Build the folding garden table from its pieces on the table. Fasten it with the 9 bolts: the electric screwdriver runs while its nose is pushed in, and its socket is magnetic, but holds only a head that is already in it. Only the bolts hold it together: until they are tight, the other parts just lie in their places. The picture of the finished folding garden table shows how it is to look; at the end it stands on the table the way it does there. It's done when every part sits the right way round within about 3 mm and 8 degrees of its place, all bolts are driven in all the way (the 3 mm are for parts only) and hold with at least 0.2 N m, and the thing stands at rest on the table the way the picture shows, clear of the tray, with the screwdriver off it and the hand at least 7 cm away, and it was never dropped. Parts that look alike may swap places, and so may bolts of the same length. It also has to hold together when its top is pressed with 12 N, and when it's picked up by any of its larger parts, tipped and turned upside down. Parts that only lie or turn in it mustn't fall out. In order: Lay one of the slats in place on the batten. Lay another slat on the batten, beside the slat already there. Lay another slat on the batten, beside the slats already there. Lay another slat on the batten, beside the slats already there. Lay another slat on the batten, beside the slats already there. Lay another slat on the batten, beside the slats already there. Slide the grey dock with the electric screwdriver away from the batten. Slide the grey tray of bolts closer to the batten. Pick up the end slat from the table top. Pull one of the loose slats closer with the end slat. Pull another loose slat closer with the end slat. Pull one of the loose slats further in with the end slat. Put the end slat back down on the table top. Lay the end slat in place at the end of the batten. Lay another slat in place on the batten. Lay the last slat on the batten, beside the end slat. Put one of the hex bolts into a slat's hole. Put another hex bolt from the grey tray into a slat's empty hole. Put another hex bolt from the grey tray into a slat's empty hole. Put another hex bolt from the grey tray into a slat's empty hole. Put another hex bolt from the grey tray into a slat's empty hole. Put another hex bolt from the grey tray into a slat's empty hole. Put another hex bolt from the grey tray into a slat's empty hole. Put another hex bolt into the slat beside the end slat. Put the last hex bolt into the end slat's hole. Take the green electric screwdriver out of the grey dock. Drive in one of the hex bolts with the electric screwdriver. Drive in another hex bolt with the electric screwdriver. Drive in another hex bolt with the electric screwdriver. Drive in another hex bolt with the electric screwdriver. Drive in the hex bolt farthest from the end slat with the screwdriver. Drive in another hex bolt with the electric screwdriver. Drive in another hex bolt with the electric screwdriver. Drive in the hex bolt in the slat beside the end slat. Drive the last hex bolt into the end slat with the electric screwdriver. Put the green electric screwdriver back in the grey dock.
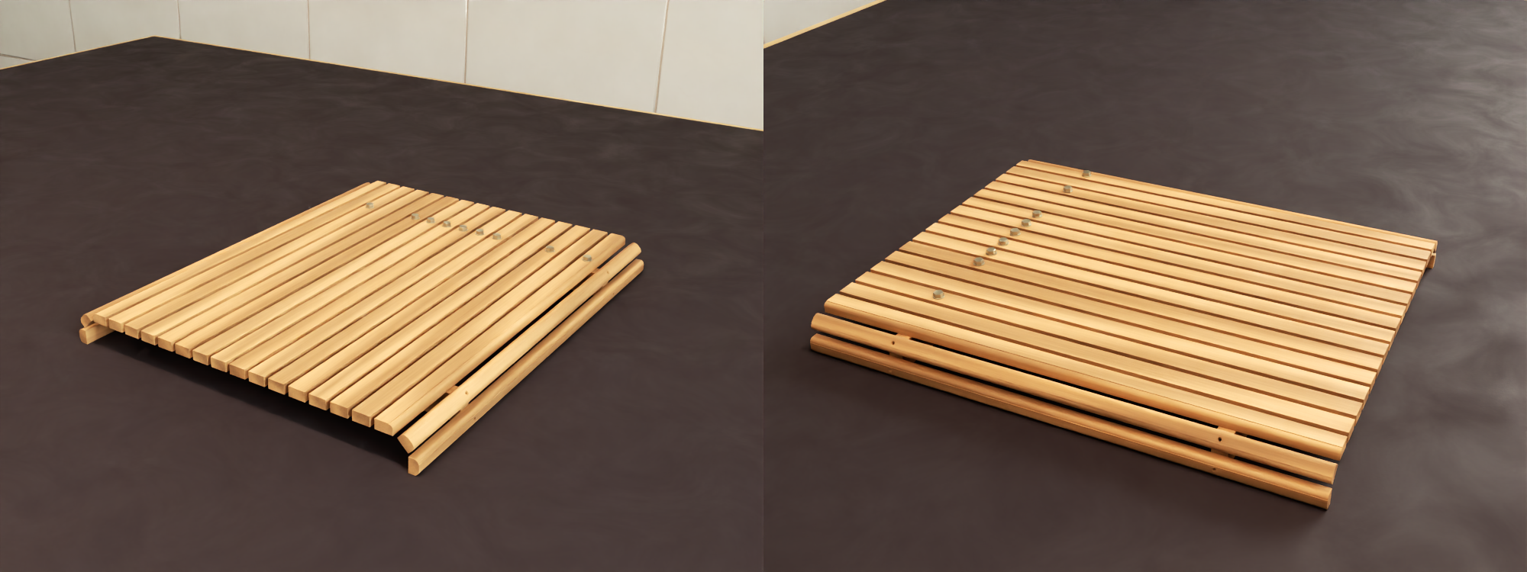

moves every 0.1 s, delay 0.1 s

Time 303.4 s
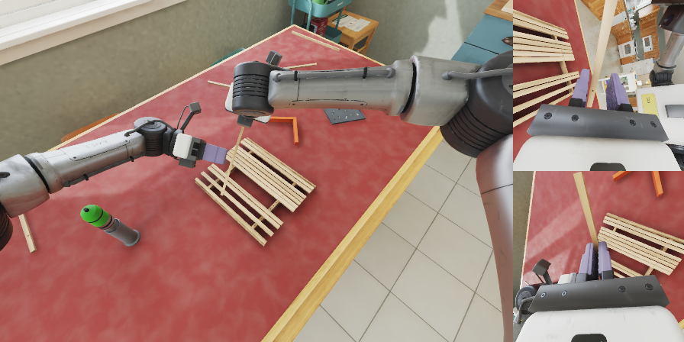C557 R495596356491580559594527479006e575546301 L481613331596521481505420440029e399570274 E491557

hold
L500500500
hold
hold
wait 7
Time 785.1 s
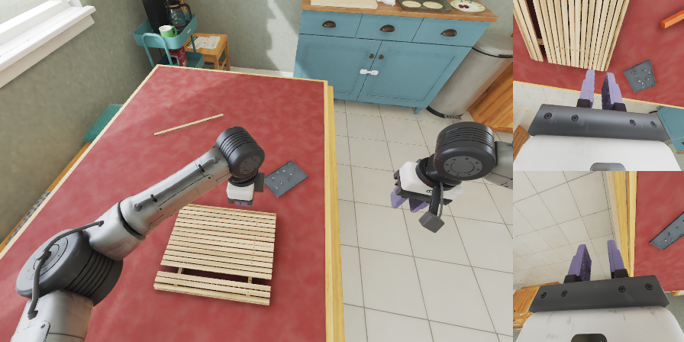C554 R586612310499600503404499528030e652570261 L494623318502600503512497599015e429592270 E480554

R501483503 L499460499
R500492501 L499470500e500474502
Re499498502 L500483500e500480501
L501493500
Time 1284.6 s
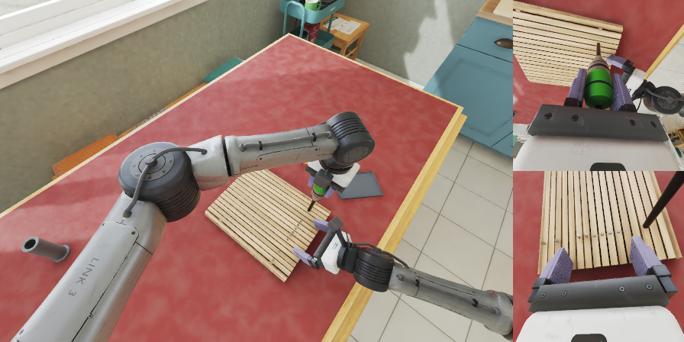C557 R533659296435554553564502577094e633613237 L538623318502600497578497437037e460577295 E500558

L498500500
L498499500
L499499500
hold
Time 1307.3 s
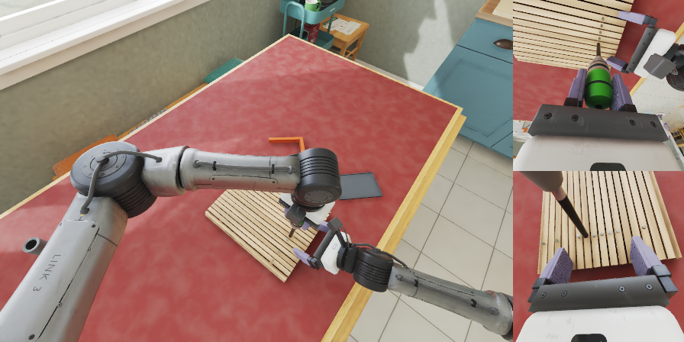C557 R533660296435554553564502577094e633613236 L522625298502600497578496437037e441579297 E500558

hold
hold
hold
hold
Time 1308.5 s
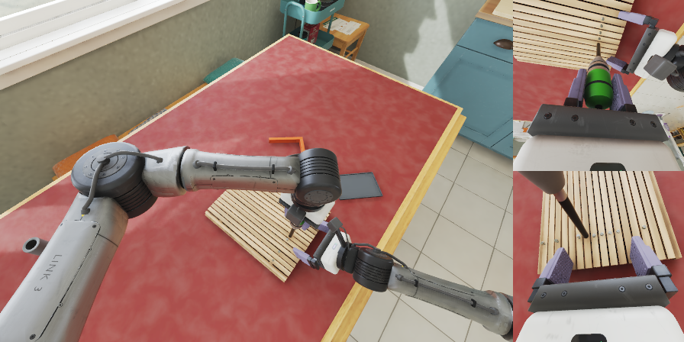C557 R533660296435554553564502577094e633613236 L522625299502600497578496437037e441579297 E500558

hold
L499503499
hold
hold
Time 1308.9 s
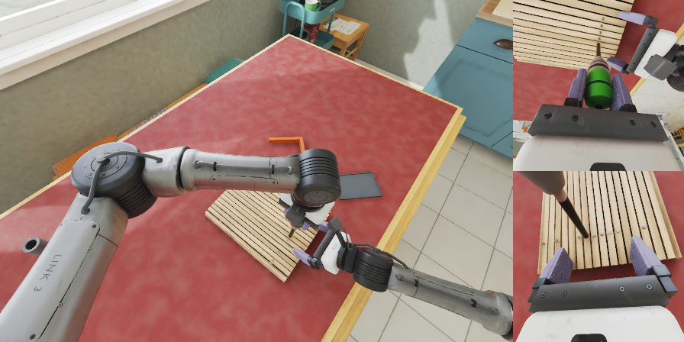C557 R533660296435554553564502577094e633613236 L522625299503600497578496437037e441579297 E500558

L500504500
hold
L500504500
L500504499
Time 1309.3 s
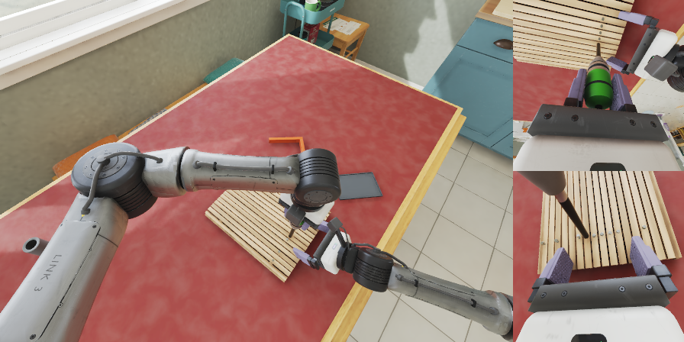C557 R533660296435554553564502577094e633613236 L522626299502600497578496437037e441580297 E500558

hold
hold
L499504500
hold
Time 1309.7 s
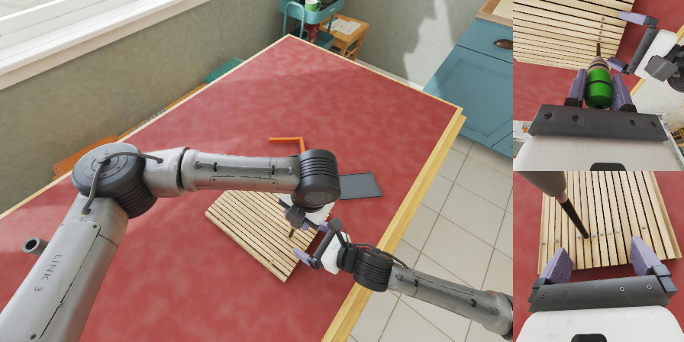C557 R533660296435554553564502577094e633613236 L522626299502600497578496437037e441580297 E500558

L500504500
hold
L500504499
hold
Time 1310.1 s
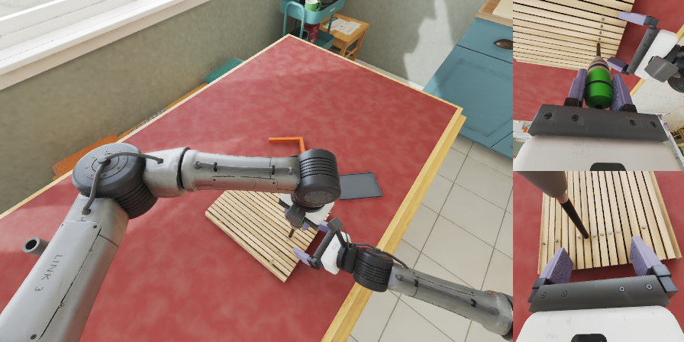C557 R533660296435554553564502577094e633613236 L522626299502600497578496437037e441580297 E500558

hold
hold
hold
hold
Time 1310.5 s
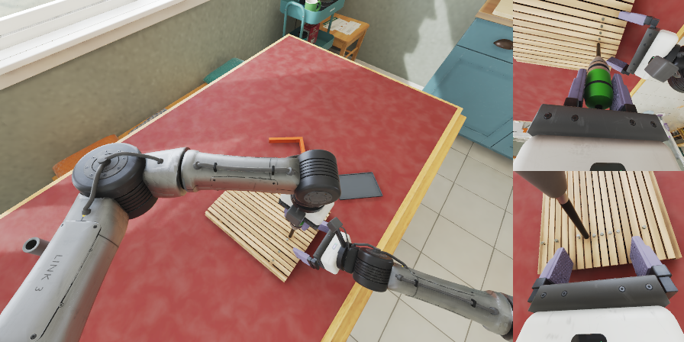C557 R533660296435554553564502577094e633613236 L522626299502600497578496437037e441580297 E500558

L499504500
hold
L500504499
L500504499
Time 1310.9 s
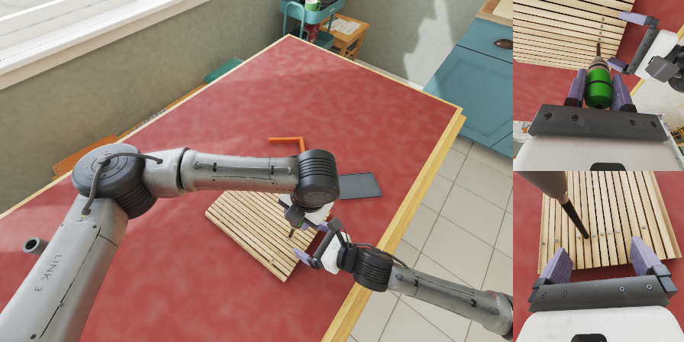C557 R533660296435554553564502577094e633613236 L522626299503600497578496437037e440580297 E500558

hold
hold
hold
hold
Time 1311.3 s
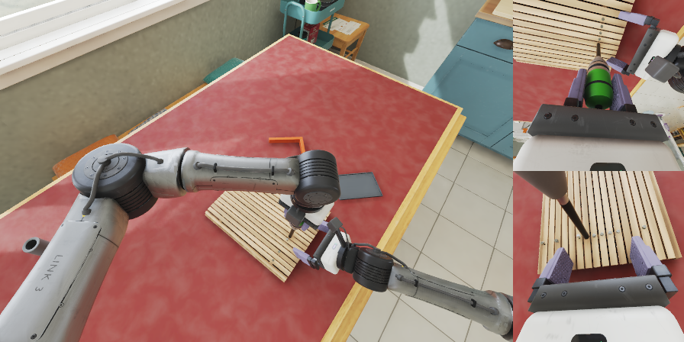C557 R533660296435554553564502577094e633613236 L522626299502600497578496437037e441580297 E500558

hold
L500504500
hold
L500505499
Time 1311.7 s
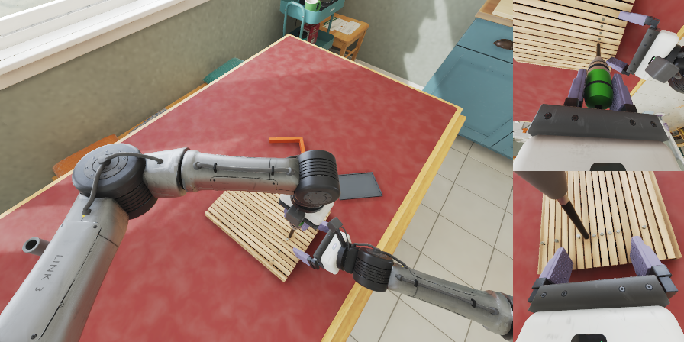C557 R533660296435554553564502577094e633613236 L522626299502600497578496437037e441580297 E500558

hold
L499504500
L499504500
hold
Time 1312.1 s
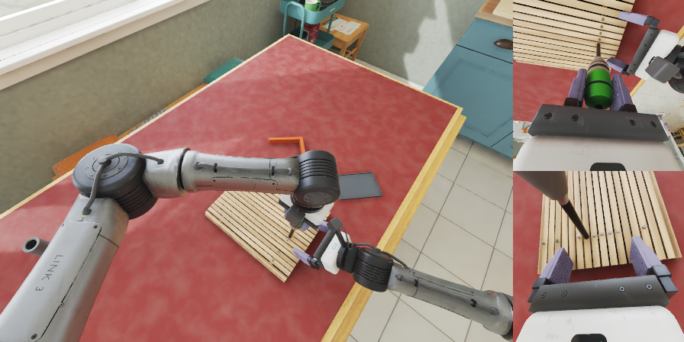C557 R533660296435554553564502577094e633613236 L522627299502600497578496437037e441580297 E500558

hold
hold
hold
hold
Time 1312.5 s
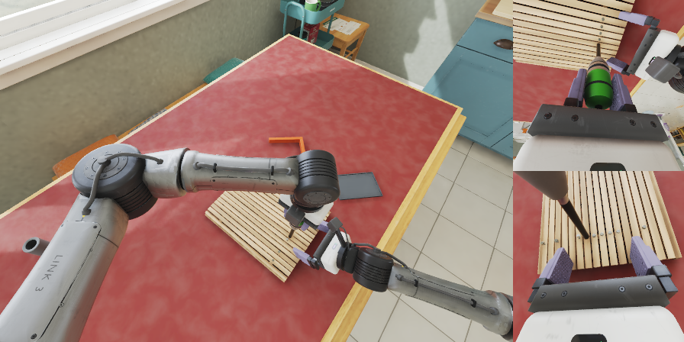C557 R533660296435554553564502577094e633613236 L522627299503600497578496437037e440580297 E500558

hold
hold
hold
hold
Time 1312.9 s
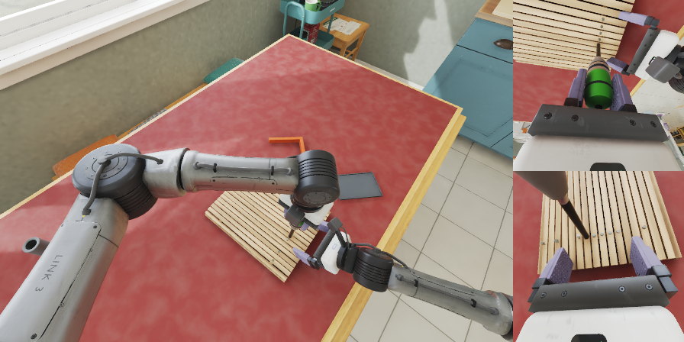C557 R533660296435554553564502577094e633613236 L522627299503600497578496437037e440580297 E500558

hold
hold
L500500499
L500496499
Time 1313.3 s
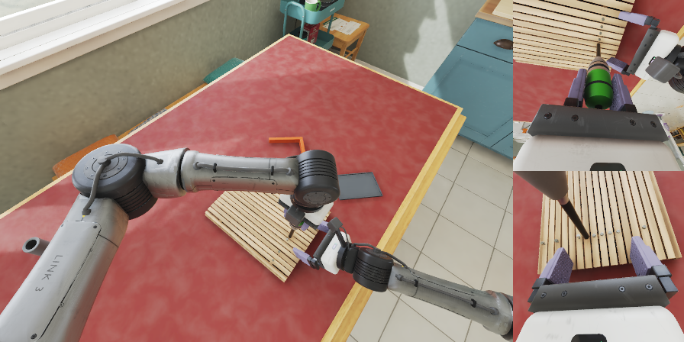C557 R533660296435554553564502577094e633613236 L522626299503600497578496437037e440580297 E500558

L499491499
L497486498
L493482496
L490486495
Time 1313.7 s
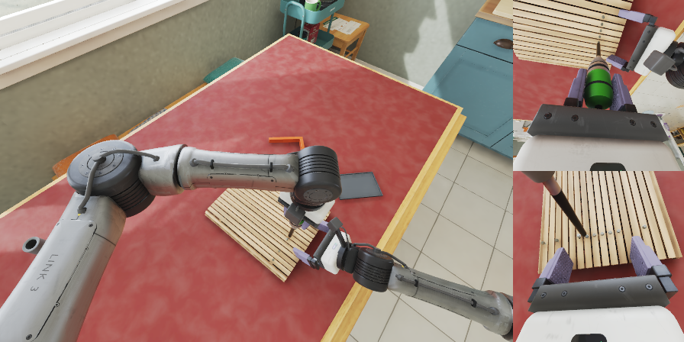C557 R533660296435554553564502577094e633613237 L521622298503600497578496437037e440578297 E500558

L492492495
hold
hold
hold
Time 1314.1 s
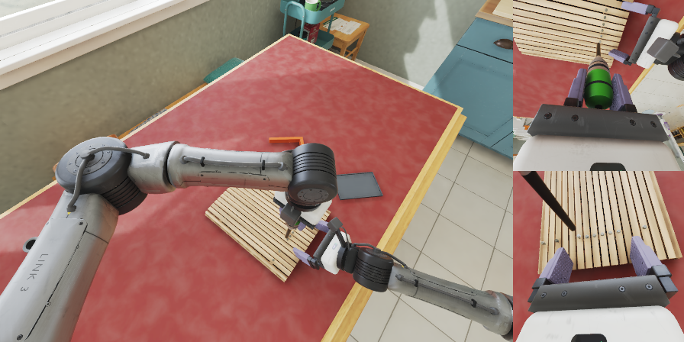C557 R533660296435554553564502577094e633613237 L519619297502600497578496437037e437577297 E500558

hold
hold
hold
hold
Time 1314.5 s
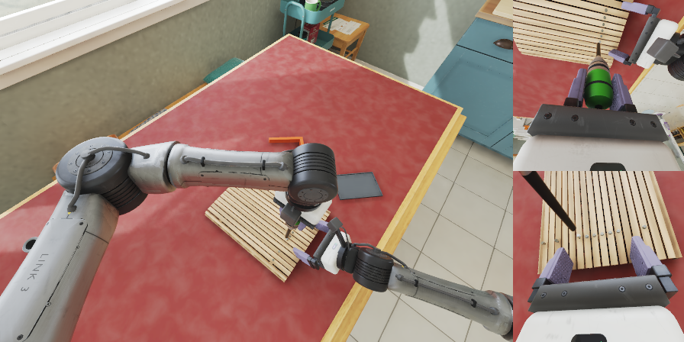C557 R533660296435554553564502577094e633613237 L519619297502600497578496437037e437577297 E500558

hold
hold
hold
hold
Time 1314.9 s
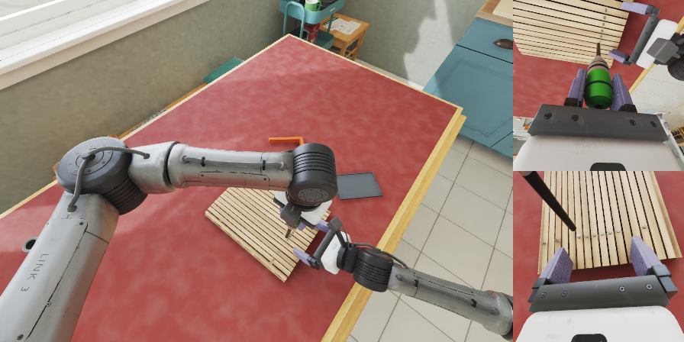C557 R533660296435554553564502577094e633613237 L519619297502600497578496437037e437577297 E500558

hold
hold
hold
hold
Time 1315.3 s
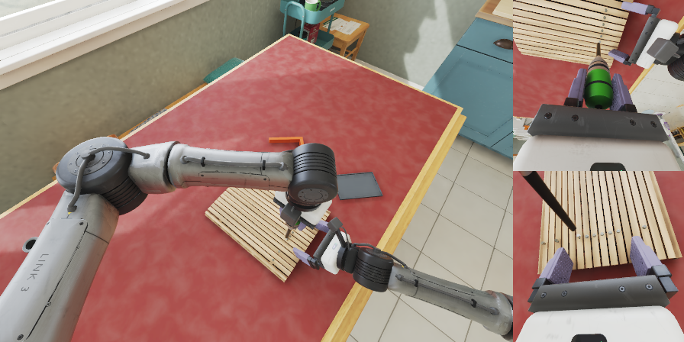C557 R533660296435554553564502577094e633613236 L519620297502600497578496437037e437577297 E500558

hold
hold
hold
hold
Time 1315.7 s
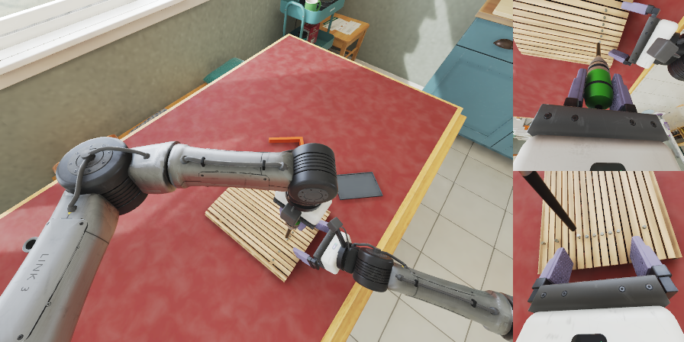C557 R533660296435554553564502577094e633613236 L519620297502600497578496437037e437577297 E500558

L500501500
L501505500
L502508499
L501507499
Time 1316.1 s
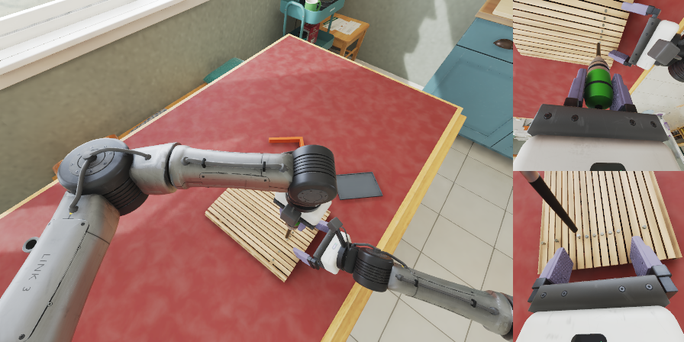C557 R533660296435554553564502577094e633613236 L519621297503600497578496437037e437577297 E500558

L500504499
hold
hold
hold
